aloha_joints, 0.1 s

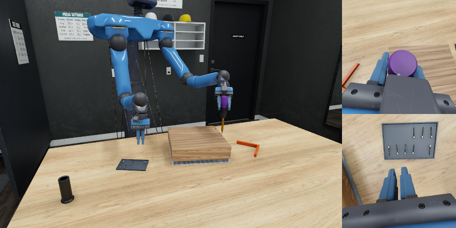R joints 19 9 100 -6 -98 -159, 491 -380 861, 13 -15 -98, -66 -75 3, 12. L joints -9 42 63 36 -70 -48, 758 -12 1027, 44 -63 -64, -82 -57 -1, 41. Torso joints 704. Base. Camera 1286 -963 1317, -67 68 -30, 72 70 -1
[-0.152, 0.731, 1.106, 0.627, -1.223, -0.846, 0.43, 0.332, 0.149, 1.744, -0.100, -1.718, -2.780, 0.13, 0.704, 0.000, 0.000, 0.000]

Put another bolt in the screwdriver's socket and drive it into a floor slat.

[-0.151, 0.730, 1.110, 0.631, -1.226, -0.847, 0.33, 0.447, 0.256, 1.533, -0.089, -1.813, -2.823, 0.13, 0.704, 0.000, 0.000, 0.000]
